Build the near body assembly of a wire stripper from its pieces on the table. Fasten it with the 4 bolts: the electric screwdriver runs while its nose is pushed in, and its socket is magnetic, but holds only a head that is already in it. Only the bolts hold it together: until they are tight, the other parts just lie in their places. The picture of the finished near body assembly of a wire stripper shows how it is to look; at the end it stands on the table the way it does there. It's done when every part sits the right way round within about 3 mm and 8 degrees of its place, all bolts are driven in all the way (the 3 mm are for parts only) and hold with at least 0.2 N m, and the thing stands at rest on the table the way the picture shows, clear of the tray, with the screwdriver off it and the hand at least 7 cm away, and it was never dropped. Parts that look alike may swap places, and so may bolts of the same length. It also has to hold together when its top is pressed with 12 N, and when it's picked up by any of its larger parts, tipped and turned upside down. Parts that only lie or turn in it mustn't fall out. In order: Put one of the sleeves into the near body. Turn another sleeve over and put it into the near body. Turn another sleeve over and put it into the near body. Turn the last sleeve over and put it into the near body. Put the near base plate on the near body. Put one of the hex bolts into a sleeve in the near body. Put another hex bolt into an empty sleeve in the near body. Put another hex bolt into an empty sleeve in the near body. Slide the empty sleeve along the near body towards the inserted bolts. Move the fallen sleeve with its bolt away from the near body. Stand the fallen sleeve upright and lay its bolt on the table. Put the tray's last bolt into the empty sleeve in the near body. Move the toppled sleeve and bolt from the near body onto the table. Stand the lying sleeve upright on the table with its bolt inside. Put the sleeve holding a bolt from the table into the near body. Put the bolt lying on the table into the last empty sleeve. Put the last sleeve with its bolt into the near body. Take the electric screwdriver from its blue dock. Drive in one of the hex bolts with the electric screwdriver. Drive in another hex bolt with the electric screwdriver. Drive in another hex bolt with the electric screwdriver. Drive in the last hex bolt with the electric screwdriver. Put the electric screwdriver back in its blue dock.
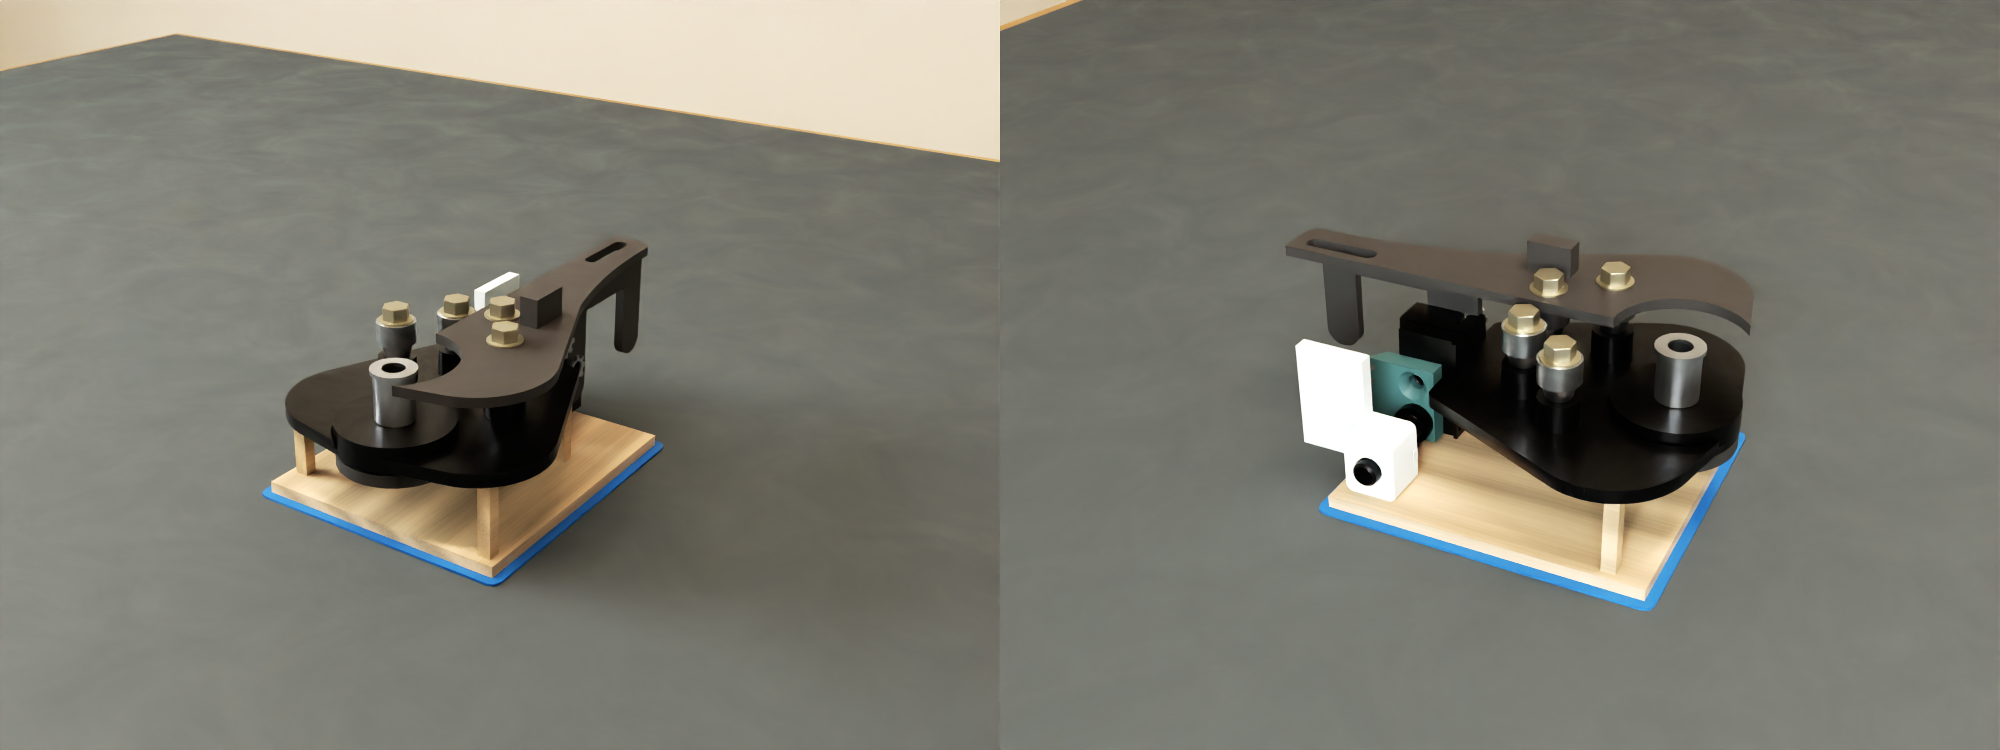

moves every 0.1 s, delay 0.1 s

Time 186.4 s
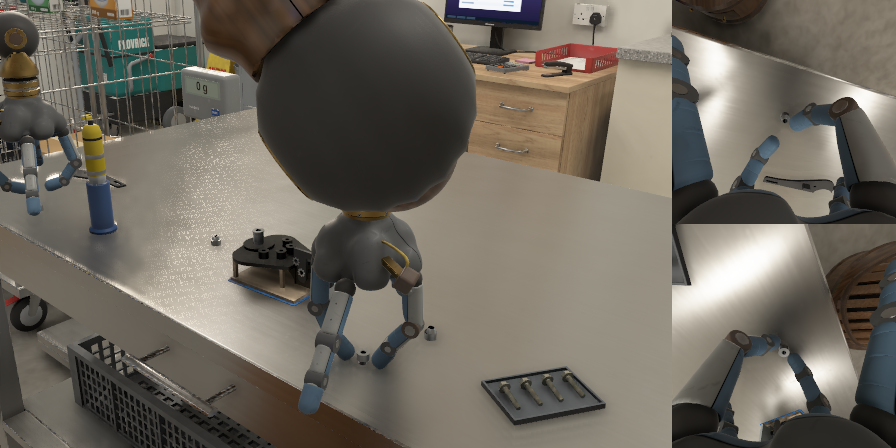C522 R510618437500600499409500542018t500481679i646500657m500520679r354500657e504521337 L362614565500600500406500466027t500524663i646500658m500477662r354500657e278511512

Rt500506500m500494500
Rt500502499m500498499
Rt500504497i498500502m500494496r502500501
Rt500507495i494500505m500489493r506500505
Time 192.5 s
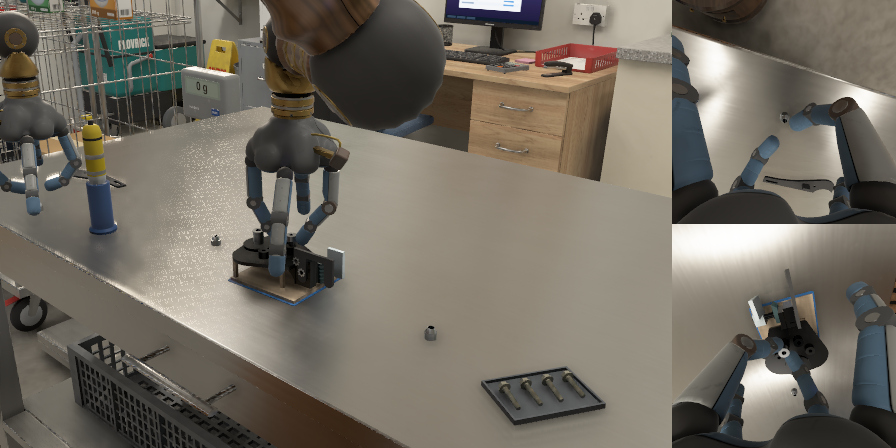C522 R484605496498600500401498511011t500485679i616500677m500516679r384500677e508525394 L362614565500600500406500466027t500524663i646500658m500477662r354500657e278511512

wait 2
R500499498
R499500497
R499500496
hold
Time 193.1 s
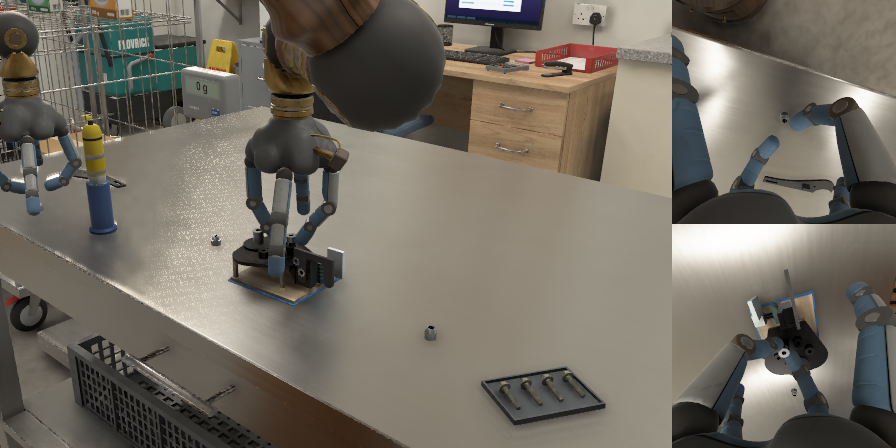C522 R484605495498600500401498512011t500485679i616500677m500516679r384500677e508525394 L362614565500600500406500466027t500524663i646500658m500477662r354500657e278511512

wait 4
R500500499
hold
Rt500506497
hold
hold
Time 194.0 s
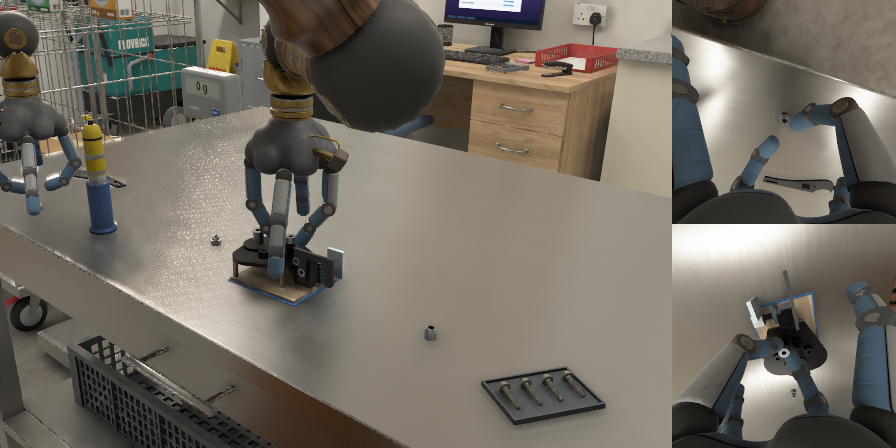C522 R484605495498600500401498512011t500485679i616500677m500516679r384500677e508525394 L362614565500600500406500466027t500524663i646500658m500477662r354500657e278511512

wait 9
Rt500504498m500494497
Rt500501499m500498499
Rt500499500m500501500
Rt500499500m500502500
Rt500498500m500502500
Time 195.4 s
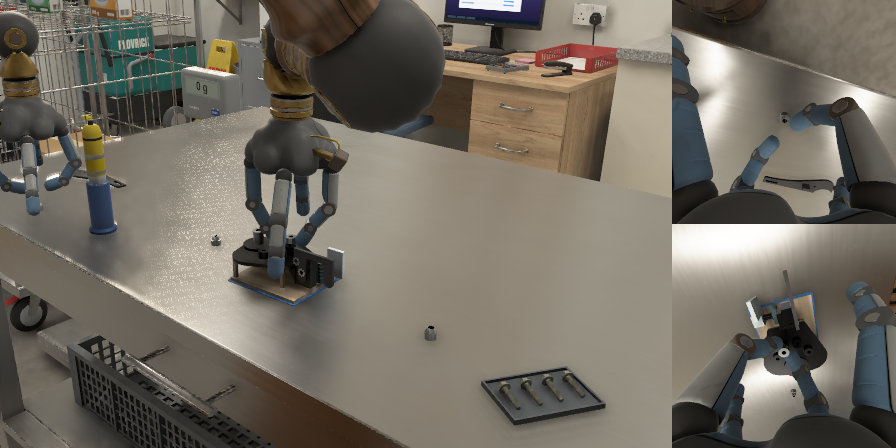C522 R484605495498600500401498512014t500483679i616500677m500517679r384500677e508525394 L362614565500600500406500466027t500524663i646500658m500477662r354500657e278511512

Rt500497500m500503500
Rt500496500i509500496m500504500r491500496
Ri519500490r483500491
Ri520500488r479500487
